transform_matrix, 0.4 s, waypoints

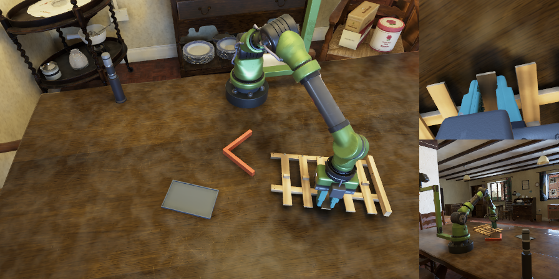R 522 106 787, 6 -2 -100, -32 -95 0, 22. Camera 884 -242 1508, -66 6 -74, 14 99 -4
matrix: 0.946 -0.317 0.063 0.522 -0.316 -0.949 -0.021 0.106 0.067 -0.001 -0.998 0.787; gripper: 0.022

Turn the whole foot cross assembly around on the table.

matrix: 0.683 -0.729 0.046 0.500 -0.728 -0.684 -0.046 0.073 0.065 -0.002 -0.998 0.788; gripper: 0.000
